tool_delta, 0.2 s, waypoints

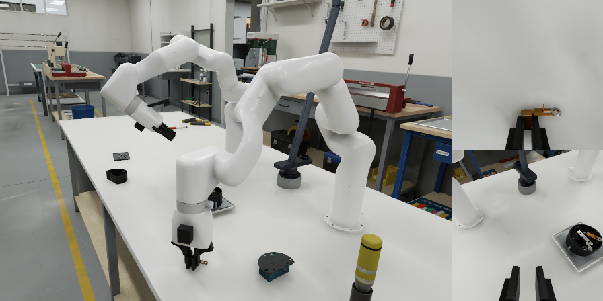R -212 312 1170, 76 64 13, 11 8 -99, 18. L -72 518 690, 0 100 0, 96 0 -27, 8. Camera 1305, 1 30 95, 100 -3 0

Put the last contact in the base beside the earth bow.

L500500490500500500492
